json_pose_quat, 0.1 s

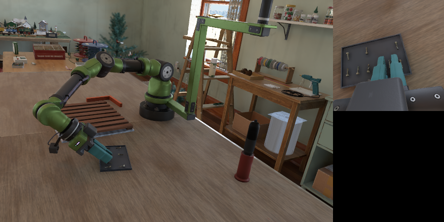R 353 338 30, -72 22 -66, 29 96 0, 12. Camera 584 1042 476, -49 -80 -36, -87 48 11
{"arm": {"position": [0.353, 0.338, 0.030], "rotation": [0.411, -0.132, -0.900, -0.059], "gripper": 0.012}}

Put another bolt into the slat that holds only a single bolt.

{"arm": {"position": [0.353, 0.338, 0.024]}}
